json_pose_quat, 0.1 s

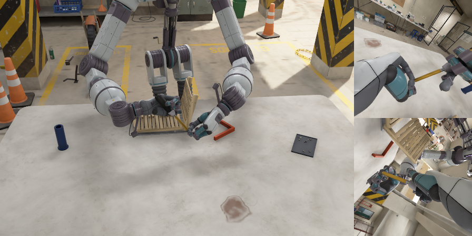R 647 -272 250, 73 66 17, -67 74 5, 0, tips 85 117 97, 31 59 101, 7 49 87. L 640 -238 107, -44 -73 -53, -88 46 10, 0, tips 23 -50 133, 28 -65 136, 9 -55 84. Base. Camera 1711 -815 966, -75 37 -54, 44 90 0
{"right": {"position": [0.647, -0.272, 0.250], "rotation": [0.707, -0.215, 0.608, 0.290], "gripper": 0.000, "thumb": [0.085, 0.117, 0.097], "index": [0.031, 0.059, 0.101], "middle": [0.007, 0.049, 0.087]}, "left": {"position": [0.640, -0.238, 0.107], "rotation": [0.437, 0.475, -0.734, 0.211], "gripper": 0.000, "thumb": [0.023, -0.050, 0.133], "index": [0.028, -0.065, 0.136], "middle": [0.009, -0.055, 0.084]}, "base": [0.000, 0.000, 0.000]}

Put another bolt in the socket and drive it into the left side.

{"right": {"position": [0.647, -0.270, 0.248], "rotation": [0.709, -0.216, 0.606, 0.288], "thumb": [0.083, 0.118, 0.098], "index": [0.032, 0.058, 0.097], "middle": [0.007, 0.051, 0.081]}, "left": {"position": [0.640, -0.241, 0.111], "rotation": [0.438, 0.474, -0.734, 0.212], "thumb": [0.025, -0.053, 0.132], "index": [0.029, -0.061, 0.134], "middle": [0.009, -0.055, 0.083]}}
